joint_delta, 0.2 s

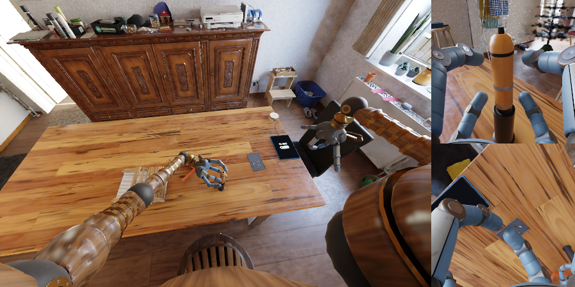R joints 93 77 -95 104 76 -87 -83, 518 -632 317, 1 -1 -100, -9 100 -1, 9, tips 0 -15 163, 146 0 158, 0 14 163, -146 0 158. L joints 12 35 -65 40 121 -99 17, 496 -106 151, -64 -77 0, -54 45 71, 79, tips 0 49 179, 50 0 179, 0 -50 178, -50 0 179. Torso joints 513. Base. Camera 111 -15 990, 61 -9 -79, -14 -99 0

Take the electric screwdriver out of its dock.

R500500500500500500500501t500500500i500500500m500500500r500500500 L544487496575485505552499t500500500i501500500m500500500r499500500 B500500500
